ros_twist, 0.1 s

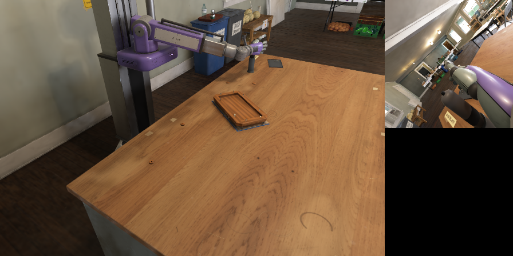R 545 493 200, -51 86 -3, 86 51 0, 0, tips 65 95 80, 23 89 109, 5 92 116, -14 87 111, -33 76 96. Base. Camera 1160 -1100 698, -47 67 -58, 82 57 -2

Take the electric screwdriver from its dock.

twist: {linear: {x: -0.052, y: 0.058, z: -0.002}, angular: {x: 0.00, y: 0.00, z: 0.00}}
gripper: {position: 0.000}
thumb: {thumb_x: 0.000, thumb_y: 0.000, thumb_z: 0.000}
index: {index_x: 0.000, index_y: 0.000, index_z: 0.000}
middle: {middle_x: 0.000, middle_y: 0.000, middle_z: 0.000}
ring: {ring_x: 0.000, ring_y: 0.000, ring_z: 0.000}
little: {little_x: 0.000, little_y: 0.000, little_z: 0.000}
cmd_vel: {linear: {x: 0.000, y: 0.000}, angular: {z: 0.00}}
